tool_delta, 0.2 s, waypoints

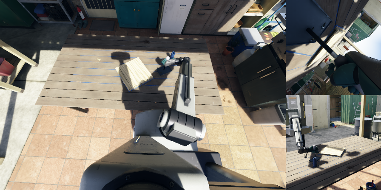R 188 760 687, -68 5 73, -72 18 -68, 0, tips 35 66 102, 18 32 74, 5 29 74, -8 26 68, -19 27 68. Base. Camera 884, 0 93 36, 100 0 0

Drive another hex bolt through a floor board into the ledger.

R499501502500501500500t499503498i501500500m500500500r500501488l502501479 B500500500
